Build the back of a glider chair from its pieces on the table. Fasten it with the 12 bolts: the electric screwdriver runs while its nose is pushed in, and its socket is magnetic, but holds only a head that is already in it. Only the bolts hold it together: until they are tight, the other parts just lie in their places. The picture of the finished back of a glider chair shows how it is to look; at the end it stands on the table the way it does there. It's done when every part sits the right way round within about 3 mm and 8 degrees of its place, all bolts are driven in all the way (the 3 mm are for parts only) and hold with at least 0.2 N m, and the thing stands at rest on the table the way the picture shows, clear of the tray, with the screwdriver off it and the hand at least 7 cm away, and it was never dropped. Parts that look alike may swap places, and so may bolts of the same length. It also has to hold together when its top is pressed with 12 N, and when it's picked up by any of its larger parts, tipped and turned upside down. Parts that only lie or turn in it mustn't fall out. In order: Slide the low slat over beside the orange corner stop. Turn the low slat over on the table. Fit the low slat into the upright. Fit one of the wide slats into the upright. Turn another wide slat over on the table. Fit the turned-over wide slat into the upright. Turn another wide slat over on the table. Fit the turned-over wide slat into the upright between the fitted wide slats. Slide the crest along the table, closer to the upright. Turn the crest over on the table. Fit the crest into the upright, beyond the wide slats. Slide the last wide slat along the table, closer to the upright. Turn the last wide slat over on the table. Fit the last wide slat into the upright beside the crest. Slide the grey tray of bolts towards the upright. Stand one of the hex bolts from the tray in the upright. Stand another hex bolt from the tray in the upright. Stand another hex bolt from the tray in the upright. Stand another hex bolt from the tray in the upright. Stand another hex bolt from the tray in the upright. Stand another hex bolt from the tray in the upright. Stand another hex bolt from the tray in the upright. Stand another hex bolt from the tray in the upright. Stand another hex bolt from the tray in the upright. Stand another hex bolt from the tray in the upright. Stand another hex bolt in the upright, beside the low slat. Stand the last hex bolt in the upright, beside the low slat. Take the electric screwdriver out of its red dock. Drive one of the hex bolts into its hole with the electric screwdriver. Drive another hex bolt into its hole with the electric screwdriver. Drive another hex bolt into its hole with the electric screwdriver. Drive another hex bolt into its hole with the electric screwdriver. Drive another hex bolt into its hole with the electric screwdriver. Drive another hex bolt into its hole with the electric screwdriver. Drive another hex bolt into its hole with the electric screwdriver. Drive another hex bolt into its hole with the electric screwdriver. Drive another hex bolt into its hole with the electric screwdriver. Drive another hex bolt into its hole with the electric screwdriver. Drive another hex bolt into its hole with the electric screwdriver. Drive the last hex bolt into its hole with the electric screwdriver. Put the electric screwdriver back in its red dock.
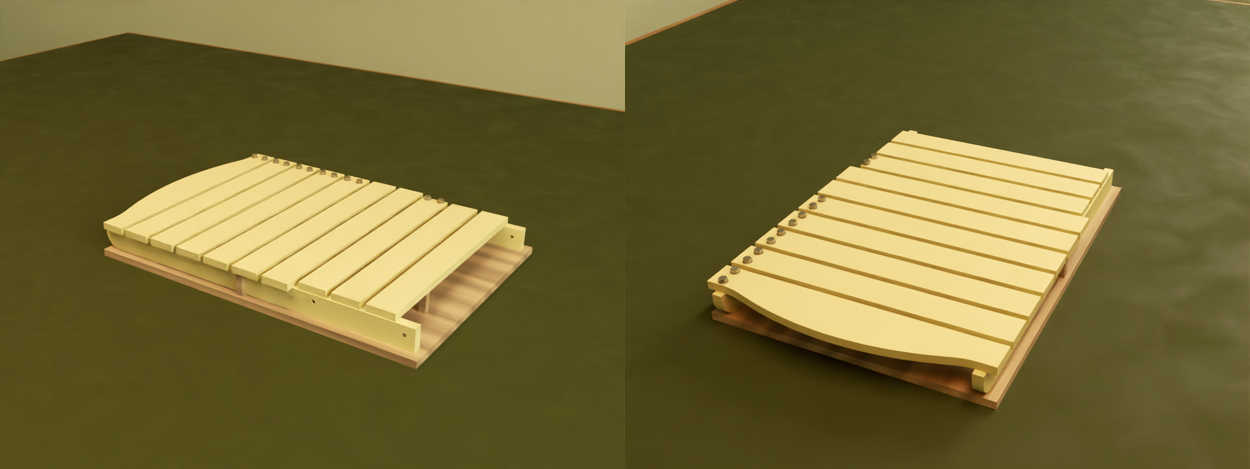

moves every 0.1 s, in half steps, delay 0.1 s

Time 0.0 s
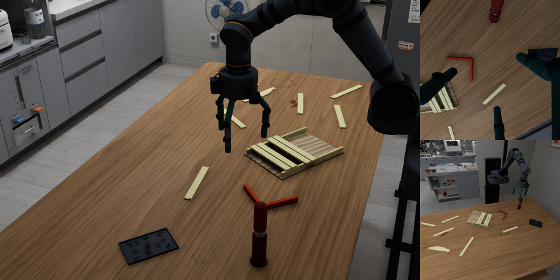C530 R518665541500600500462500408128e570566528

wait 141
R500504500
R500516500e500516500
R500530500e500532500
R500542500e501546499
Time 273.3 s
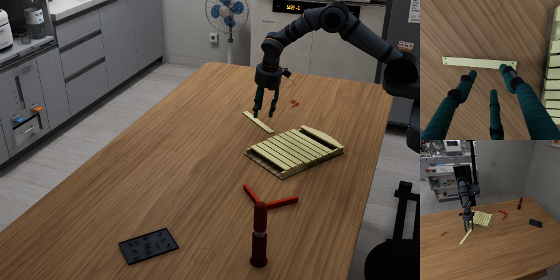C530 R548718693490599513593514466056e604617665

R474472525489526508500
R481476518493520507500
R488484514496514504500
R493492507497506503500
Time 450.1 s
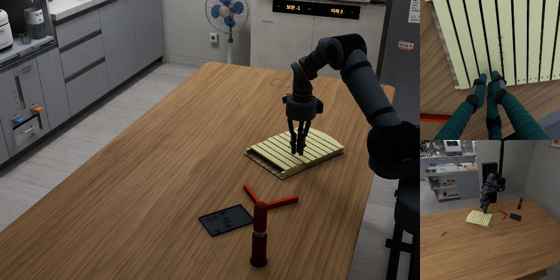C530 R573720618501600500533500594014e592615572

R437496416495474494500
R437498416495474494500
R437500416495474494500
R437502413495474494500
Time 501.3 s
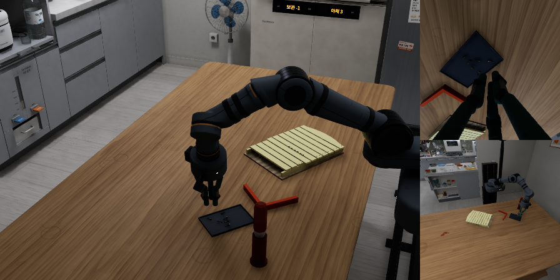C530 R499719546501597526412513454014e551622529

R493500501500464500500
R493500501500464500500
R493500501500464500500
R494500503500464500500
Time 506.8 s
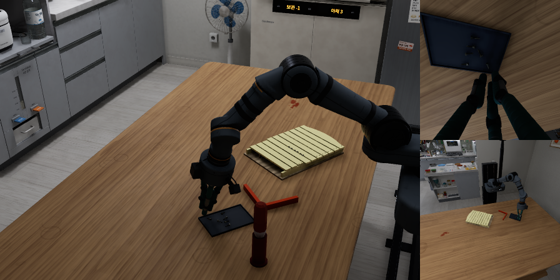C530 R495727547480597516484513402013e555618536

R507518490
R506518495
R503514497
R500510500
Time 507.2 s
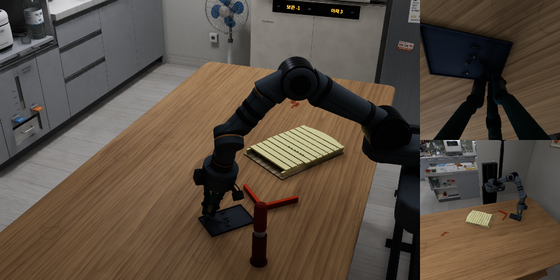C530 R497731545480597516484513402013e554619534

R500508500
hold
R501504501500500500496
hold
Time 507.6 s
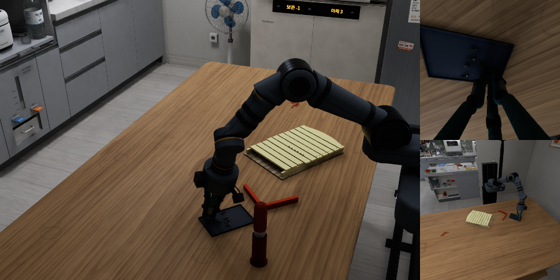C530 R497733545480597516484513402013e554620534

R501504501499500499496
R501504501499500499504
hold
R501498501
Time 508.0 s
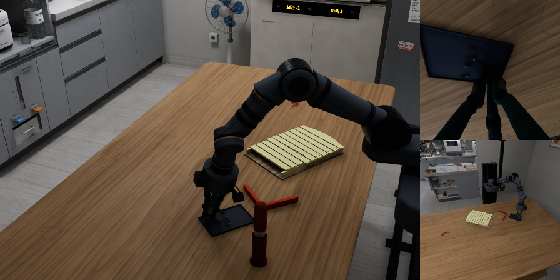C530 R497733545480597515484512402012e554620535

R500502500
hold
hold
hold
hold
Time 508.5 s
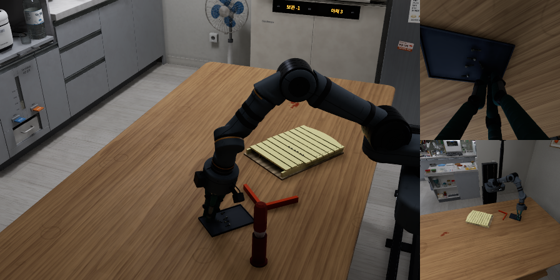C530 R498733545480597516484513402010e554620535

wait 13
R499500501
R499494501
R501480504
R508468512
R519456523500502497500
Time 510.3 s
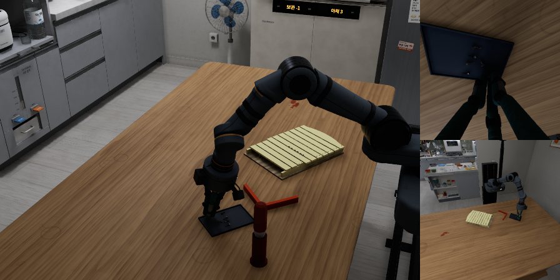C530 R498730545480597516484512402010e555618535

R529452539499504496500
R539458559496506496500
R550470574496506496500
R559486582495506494500
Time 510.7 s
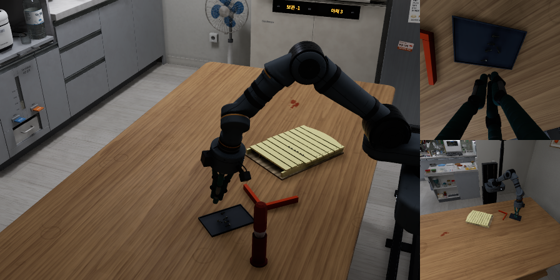C530 R505721555482597515481511402010e561611541

R561496582496508493500
R560502584496508493500
R558502585495508494500
R558502588495508494500
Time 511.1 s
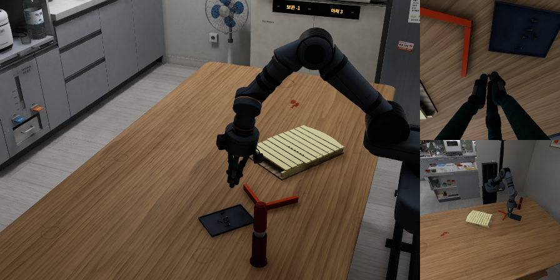C530 R518720573487598512477509403010e568606554

R558502588495508494500
R557502586495506494500
R557502586496506496500
R558502588496508496500
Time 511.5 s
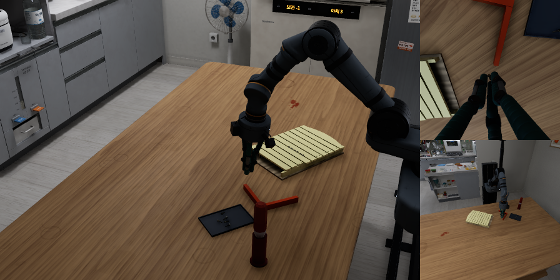C530 R530720592491599509472506404010e575605568

R560504587496508496500
R558502585495508494500
R558500585495508494500
R558500585496508496500
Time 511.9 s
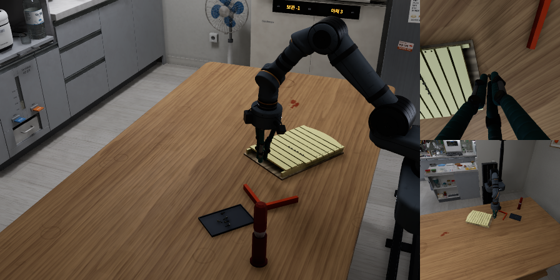C530 R543720611495600505466503406010e582606581

R557502586496508496500
R558502585496506496500
R556506582496506496500
R552508578496506496500
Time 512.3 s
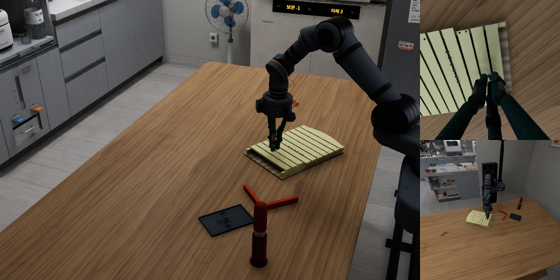C530 R556721629499600501462501408010e589609594

R545510568497506497500
R534510548499504499500
R522506529500504497500
R510502513501502499500
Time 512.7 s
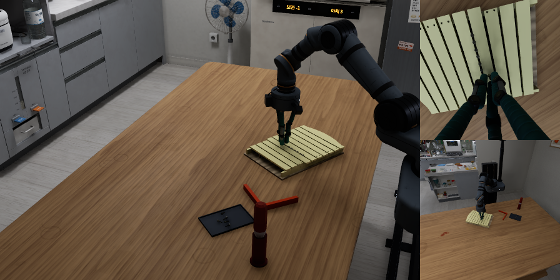C530 R565723642501600498458499409010e594615605

hold
hold
hold
hold
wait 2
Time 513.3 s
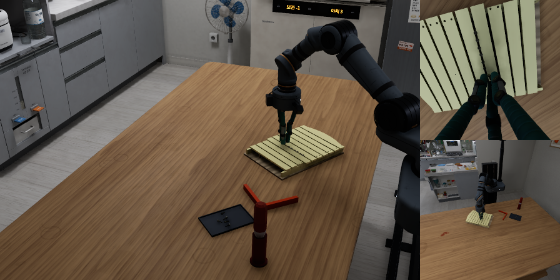C530 R565723643501600499458500409010e595615606

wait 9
R503502500
R504502502497500500500
R507504504
R507506504
R506508503
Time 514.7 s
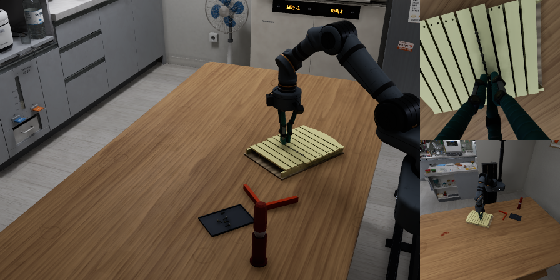C530 R566723643501600498458499409010e595616606

R504508502
R501508501
R500508500
R499506499
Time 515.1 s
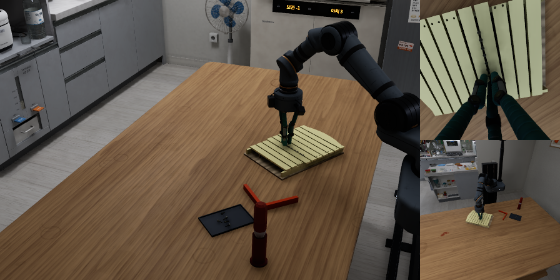C530 R567725644501600498458498409010e595617607

R499504499
hold
hold
R500500500500500500514
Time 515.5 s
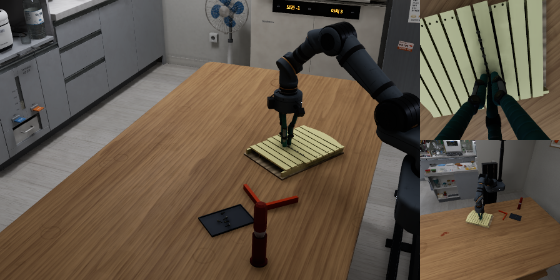C530 R567726644501600498458499409010e595617607

R500500500500500500504
hold
hold
hold
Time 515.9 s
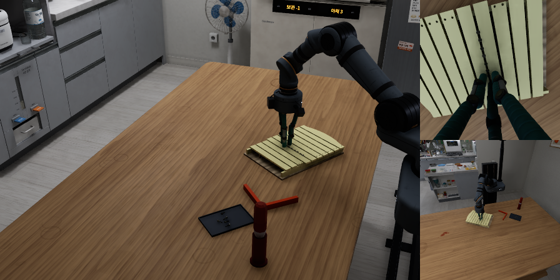C530 R567726644501600498458499409014e595617607

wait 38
R500498500
R499490499
R496482496500502500500
R489478483503506500500
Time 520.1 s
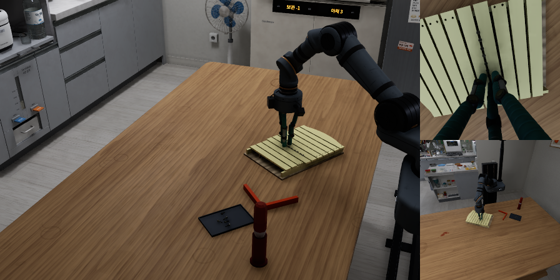C530 R567725644501600498458499409014e595617607

R478476465504514502500
R465480445504522502500
R455488427506530503500
R450494418506534503500
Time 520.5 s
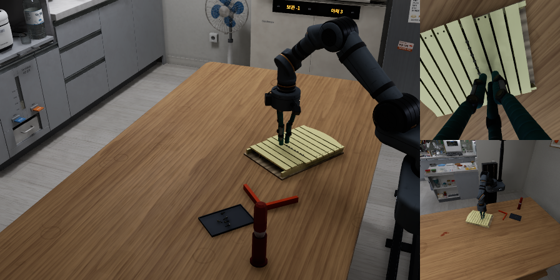C530 R562720637500600500449500414014e593611601

R447496415507536502500
R447498415507536502500
R446500414507536502500
R446500414507536502500
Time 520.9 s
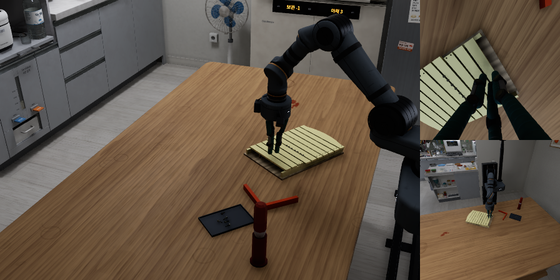C530 R551720618499600506428503430014e585606586

R447498412507536502500
R449498414507536499500
R449500417507536499500
R446500416507536499500
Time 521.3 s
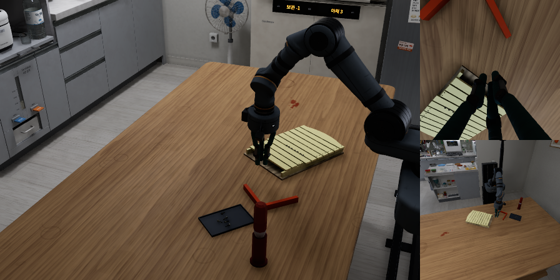C530 R540719600500599512412506452014e576605571

R446500414507536499500
R446500414507536499500
R446500414509536497500
R444500418509534497500
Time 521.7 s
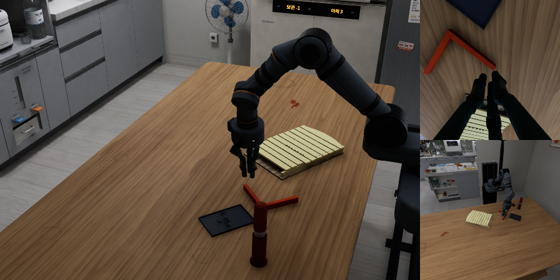C530 R528719581506598516403509478014e566608555

R446504419507534499500
R450514424506532497500
R457526431506528497500
R465532445504522499500
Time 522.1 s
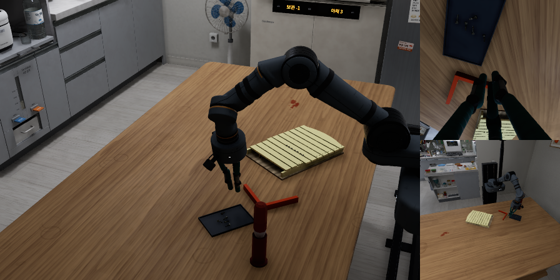C530 R516720564513597520401512504014e556616542

R477528467503514500500
R488520484
R496508496500502500500
hold
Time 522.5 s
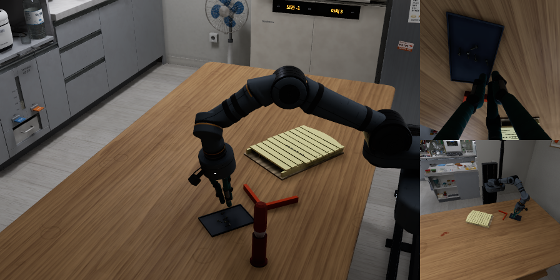C530 R511726555517596520402513516014e550625536

R499500499
hold
hold
hold
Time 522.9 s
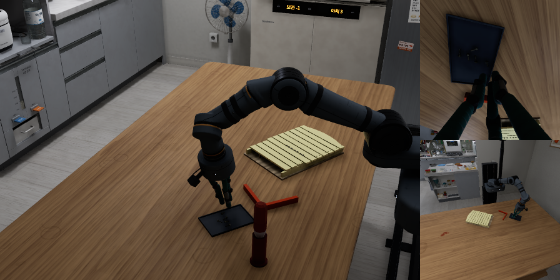C530 R511726555517597520402513516014e550626536

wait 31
R500500500500498500500
R500500500499494499500
R500500500496486498500
R500502500494478497500
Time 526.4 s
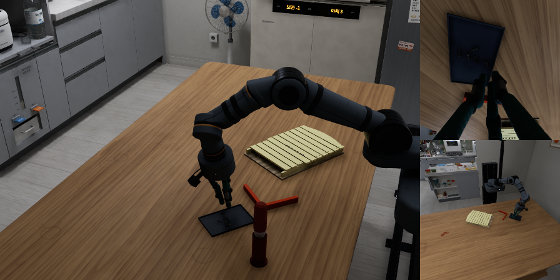C530 R511726555517597520402514514014e550626536

R500502500496470496500
R499502499495466494500
R499500499493466496500
R500502500493466496500
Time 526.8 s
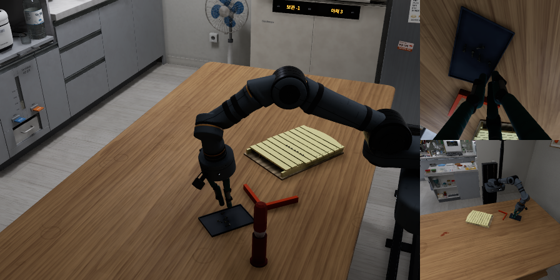C530 R511727555515597520402517493014e550625537

R499502499493464496500
R497504497492464494500
R499504499493466493500
R500504500495466494500
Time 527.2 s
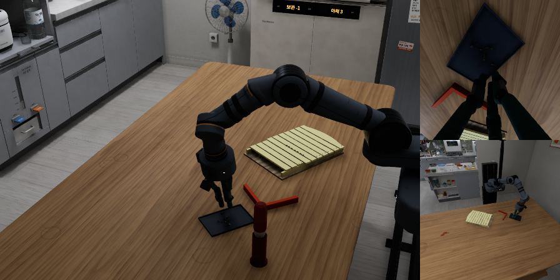C530 R510727554514597518408519467014e550625537

R499502499493464496500
R499502499492464494500
R500502500492466494500
R500504500493468496500
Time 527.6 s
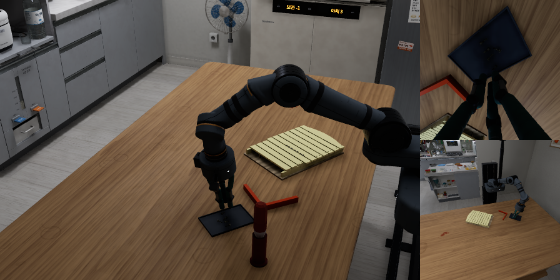C530 R510728554513598517421521442014e550625538

R500504500494472497500
R500506497497480497500
R500510497497488497500
R499510499
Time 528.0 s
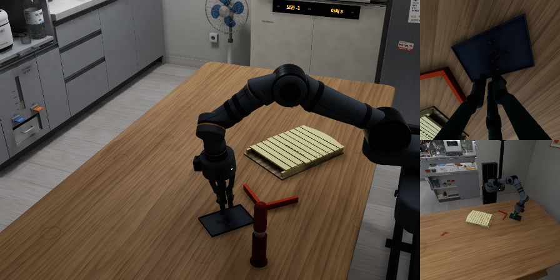C530 R510729554513598516435520427014e550625539

R500508500
R501506501500500500500
R501506501
hold
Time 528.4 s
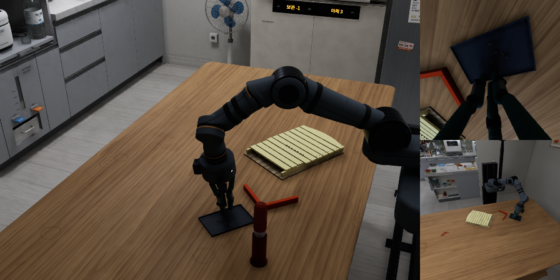C530 R510731554513598515437520425014e550626539

R501504501
hold
hold
hold
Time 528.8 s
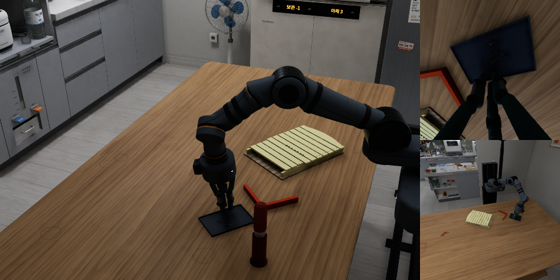C530 R510731554513598515437520425014e550626539

R504504502
R507504502
R510504502
R513504502
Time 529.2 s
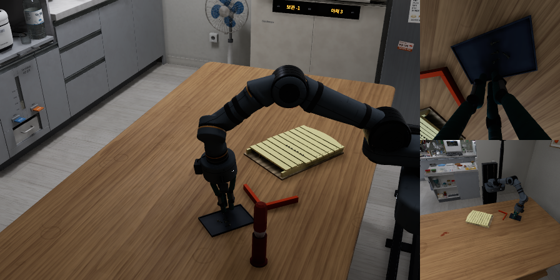C530 R511731554513598515437520425014e550626539

R513502502
R513502502
R511502500
hold
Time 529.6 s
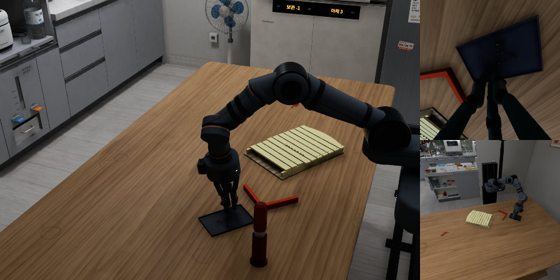C530 R514731554513598515437520425014e551624540

R503504500
hold
hold
R501502501
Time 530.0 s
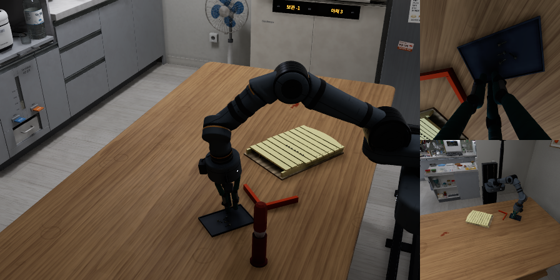C530 R514731554513598515437520425014e552623540

R501500501
R500496500
R500492500
R499488499
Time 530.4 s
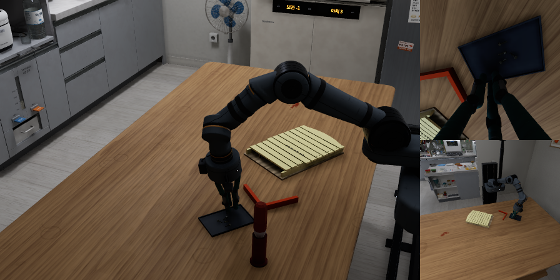C530 R514730554513598515437520425014e552623540

R500488500
R500490500
R500494500
hold
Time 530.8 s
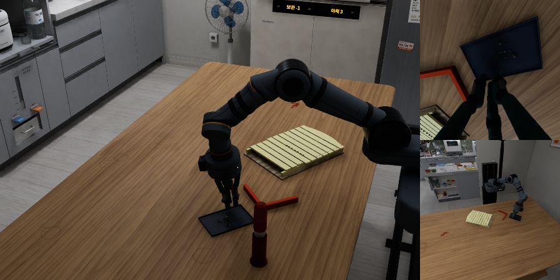C530 R514728554513598515437520425014e552622540

hold
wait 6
R500496500500502500500
R500490500501508501500
R500482500501514504500
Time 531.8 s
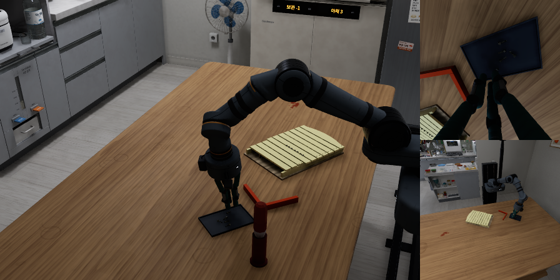C530 R514728554513598515437520425014e552622540

R503474500503522506500
R501468501503530506500
R500468500505536506500
R501476501505536506500
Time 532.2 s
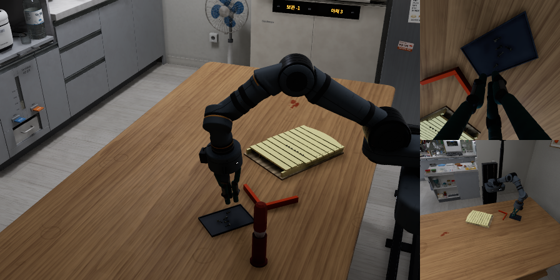C530 R514722554512598515425519437014e555618540

R500488500505536506500
R501496501505536506500
R501498501507536504500
R503500503507536504500
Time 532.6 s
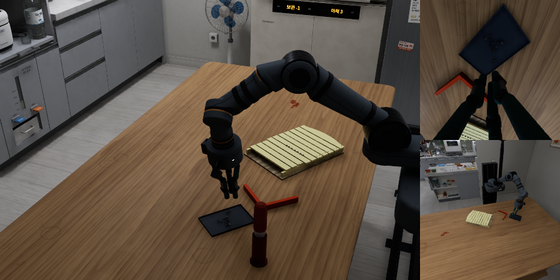C530 R514719555512598516410517461014e556616539

R501502501507538504500
R501506501507538504500
R500512500508536503500
R501520501508534503500
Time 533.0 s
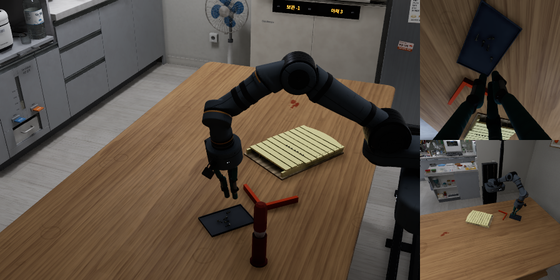C530 R515719555513598517402515489014e555616538

R501526501508532503500
R501526501507528502500
R500520500504520502500
R500512500503512500500
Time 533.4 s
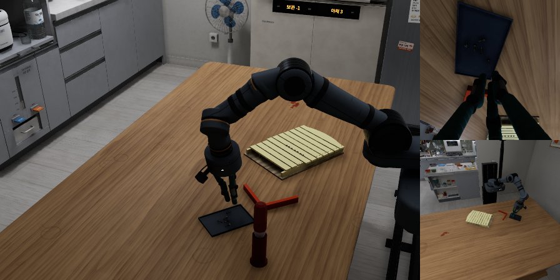C530 R515724555516597519402514513014e552621537

hold
R500502500
hold
hold
